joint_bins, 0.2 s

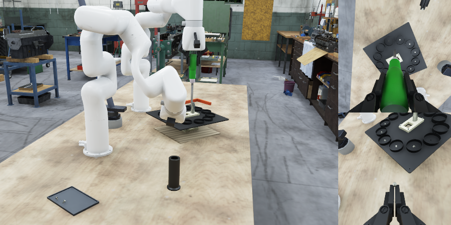R joints -9 -2 -8 142 41 77 -131, 372 -270 146, -20 74 -64, 98 10 -18, 2. L joints 56 13 -11 77 2 91 -27, 424 -60 377, 1 1 -100, -96 -29 -1, 34. Camera 630 -1581 596, -19 94 -29, 98 21 2

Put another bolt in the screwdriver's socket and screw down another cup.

138 143 137 120 155 128 110 0 128 128 128 128 128 128 128 0
